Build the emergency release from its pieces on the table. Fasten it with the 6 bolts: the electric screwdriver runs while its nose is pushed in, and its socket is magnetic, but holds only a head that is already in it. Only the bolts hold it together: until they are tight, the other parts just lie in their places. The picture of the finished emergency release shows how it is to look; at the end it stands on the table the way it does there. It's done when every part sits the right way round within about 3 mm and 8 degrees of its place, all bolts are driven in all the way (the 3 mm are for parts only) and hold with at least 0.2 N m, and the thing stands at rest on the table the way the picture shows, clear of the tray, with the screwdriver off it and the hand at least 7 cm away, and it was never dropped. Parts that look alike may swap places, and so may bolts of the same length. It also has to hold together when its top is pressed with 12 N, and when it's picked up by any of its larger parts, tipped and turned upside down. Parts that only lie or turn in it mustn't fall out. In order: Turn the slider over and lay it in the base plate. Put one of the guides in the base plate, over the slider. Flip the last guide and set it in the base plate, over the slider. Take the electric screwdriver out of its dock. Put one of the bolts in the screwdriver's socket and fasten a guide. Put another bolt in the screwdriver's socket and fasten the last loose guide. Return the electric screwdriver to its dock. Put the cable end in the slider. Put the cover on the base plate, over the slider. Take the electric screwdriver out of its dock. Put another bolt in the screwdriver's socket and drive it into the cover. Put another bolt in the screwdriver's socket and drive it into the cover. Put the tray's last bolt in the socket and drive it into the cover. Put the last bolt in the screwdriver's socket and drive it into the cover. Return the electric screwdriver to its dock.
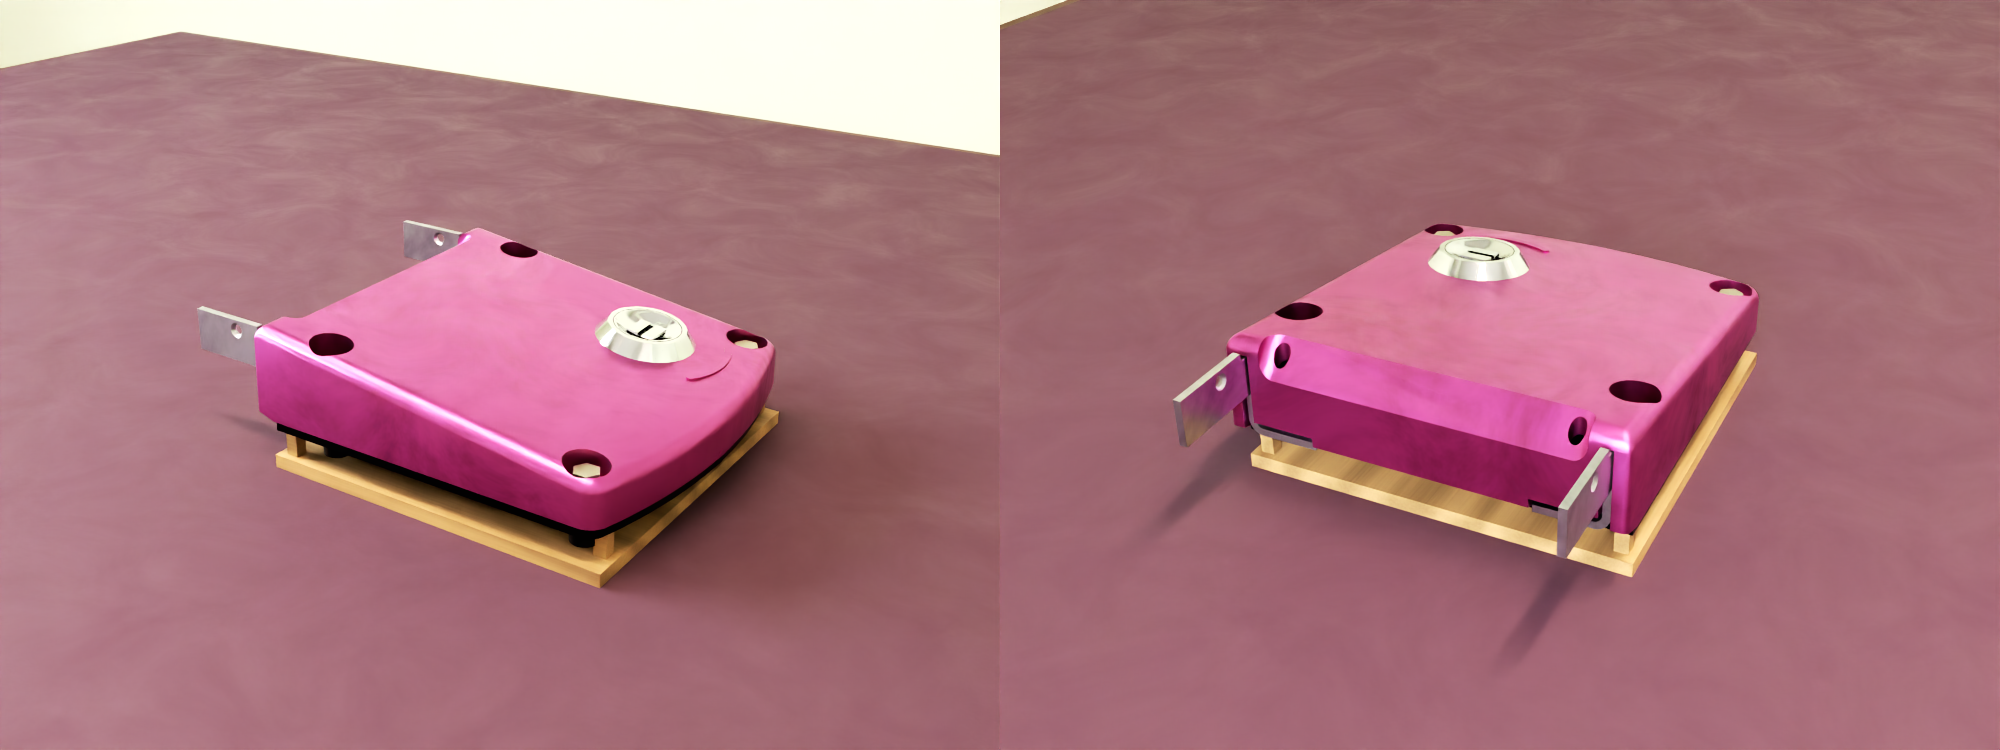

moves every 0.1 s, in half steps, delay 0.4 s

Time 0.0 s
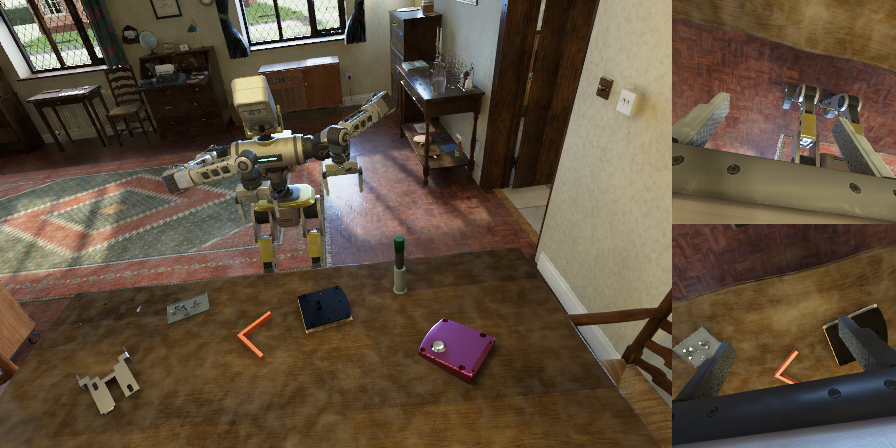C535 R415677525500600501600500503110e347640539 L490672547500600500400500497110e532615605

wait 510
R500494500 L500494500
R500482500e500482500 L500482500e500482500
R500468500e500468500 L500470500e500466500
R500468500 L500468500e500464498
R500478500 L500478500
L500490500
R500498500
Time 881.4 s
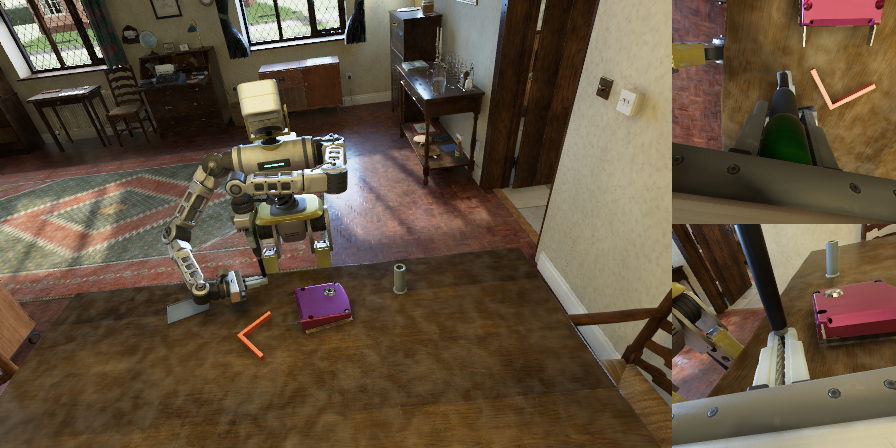C535 R416721494591517538538500408005e330693533 L414681493501600500502500400034e484635506

hold
hold
hold
hold
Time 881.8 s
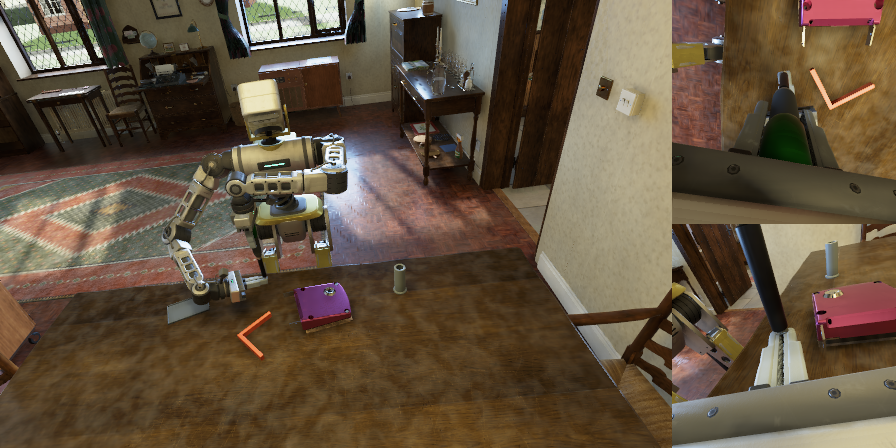C535 R416721494591517538538500408004e330693533 L414681493501600499502499400034e484635506

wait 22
R500500502
R500502502
R500504502
R500504502
R500506502
R500506502
hold
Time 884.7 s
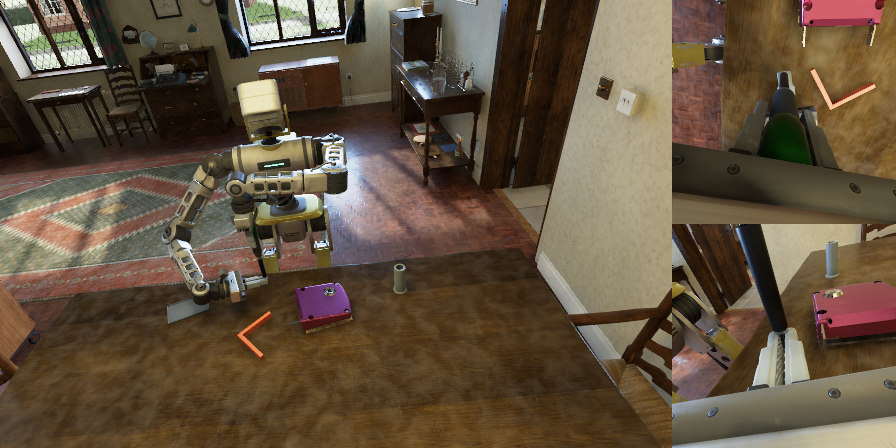C535 R416722494591517538538500408005e330693533 L414681493501600499502499400034e484635506

hold
hold
hold
hold
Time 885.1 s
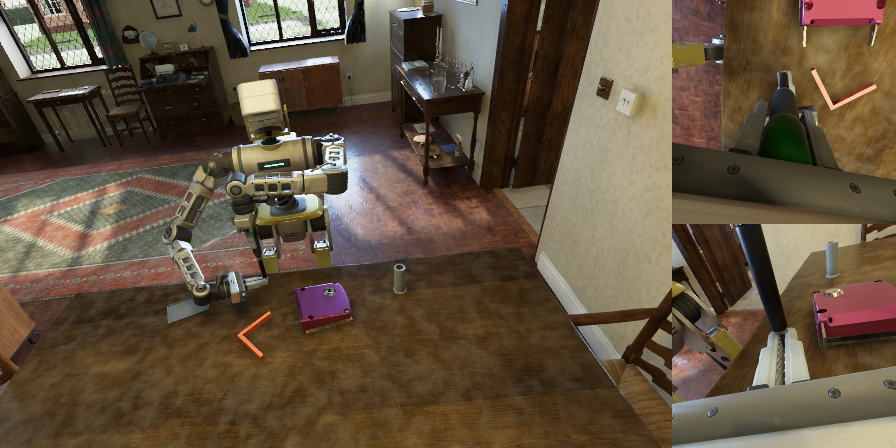C535 R416722494591516538538500408005e330693533 L414681494500600500502500400034e484635506

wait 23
R500500500500500498500
R498500500501500496500
R498500500503500494500
R500498500503500492500
R502498500503500492500
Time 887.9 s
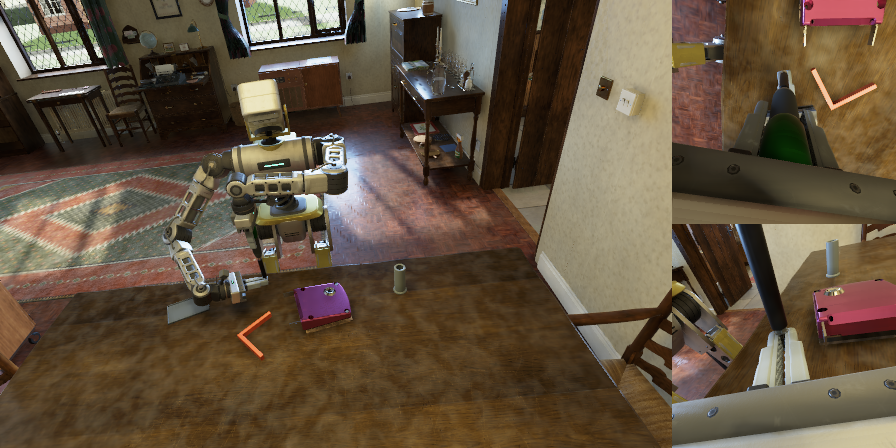C535 R416723494591516538538500408005e330693533 L414681493500600500502500400034e484635506

R502498500503500494500
R500498500503500494500
R498500500503500494500
R500500500503500494500
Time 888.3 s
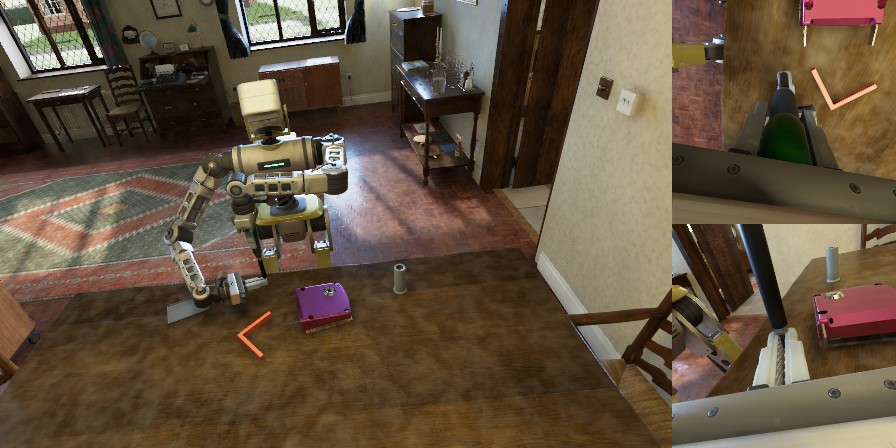C535 R415723494592511538538500408005e331695533 L414681493500600500502500400034e484635506

R500500500501500494500
R500500500501500494500
R500500500503500494500
R500500500503500496500
